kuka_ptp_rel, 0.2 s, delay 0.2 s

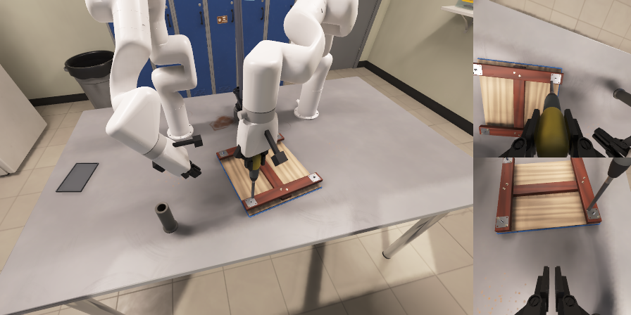R joints 0 -1 -8 138 38 58 -128, 445 -279 127, -5 54 -84, 100 9 -1, 8. L joints 40 34 3 72 -1 74 60, 532 -96 221, 0 -1 -100, 31 -95 1, 34. Camera 940 -231 658, -69 14 -71, 22 98 -2

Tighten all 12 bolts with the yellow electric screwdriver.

R: GRIP(9.0)
L: PTP_REL {A1 -0.02, A2 0.28, A3 -0.01, A4 0.42, A5 -0.01, A6 -0.69, A7 -0.01}
L: GRIP(0.0)
